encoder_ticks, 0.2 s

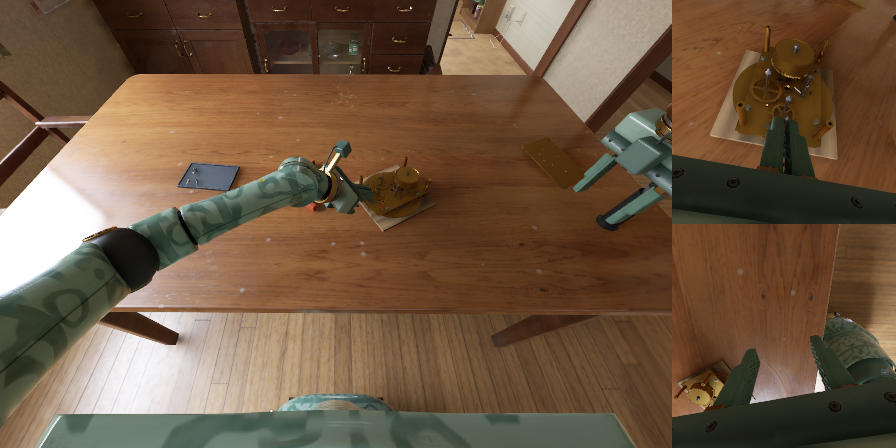R joints 82 78 -62 110 -134 126 -118, 431 -418 221, 0 1 -100, -97 -25 0, 56. L joints 62 16 -72 80 67 -41 6, 590 -74 61, 40 -70 -59, -87 -49 -1, 4. Torso joints 271. Base. Head 0 55. Camera 166 0 535, 57 0 -82, 0 -100 0
2980,2935,1346,3302,520,3481,710,56,2757,2233,1233,2953,2813,1586,2113,4,271,0,0,2048,2047,2674

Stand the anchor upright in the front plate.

2980,2935,1346,3301,519,3481,710,56,2756,2232,1233,2951,2815,1588,2109,0,271,0,0,2048,2047,2674
